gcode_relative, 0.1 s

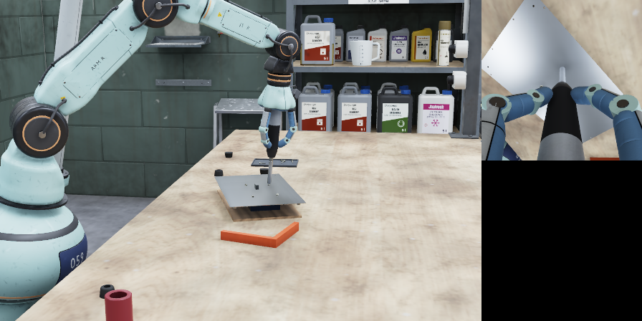R 446 323 919, -11 6 -99, 57 -81 -11, 24, tips 0 -19 146, 17 10 146, -18 11 146. Base. Camera 685 -1395 1244, -18 96 -21, 98 18 -1

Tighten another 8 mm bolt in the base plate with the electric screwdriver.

G91 G1 X-4.1 Y2.8 Z0.2 A-1.1 B-2.1 C0.0 S8.8
M100 (thumb) 1.0 0.5 -0.4
